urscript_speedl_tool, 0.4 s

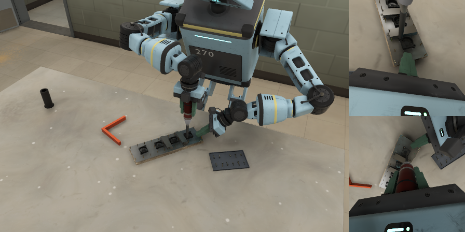R 53 748 931, -1 100 -1, 92 0 -40, 37. L 106 892 952, -75 66 4, 6 0 100, 0. Base. Camera 921, 0 64 77, 100 0 0

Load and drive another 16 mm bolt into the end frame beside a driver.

speedl(in_tool([0.000, 0.002, -0.026, 0.00, 0.00, 0.00]), a=5) # right
rq_move(193) # right
speedl(in_tool([0.000, 0.000, 0.000, 0.00, 0.00, 0.00]), a=5) # left
rq_move(255) # left
set_base([0.000, 0.000, 0.000])
